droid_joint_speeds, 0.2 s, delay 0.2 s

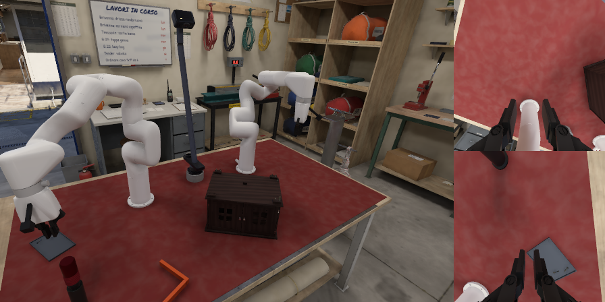R joints -55 -3 -6 134 12 53 -52, 286 -676 153, 13 12 -98, -27 -95 -15, 13. L joints 30 -55 -35 132 -29 96 35, 299 470 330, 0 0 -100, 50 -87 0, 40. Camera 1110 -556 762, -74 52 -42, 55 83 5

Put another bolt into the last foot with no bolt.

[-0.16, 0.12, -0.22, 0.34, 0.13, -0.75, -0.13, 0.85, 0.00, 0.00, 0.00, 0.00, 0.00, 0.00, 0.00, 0.56]
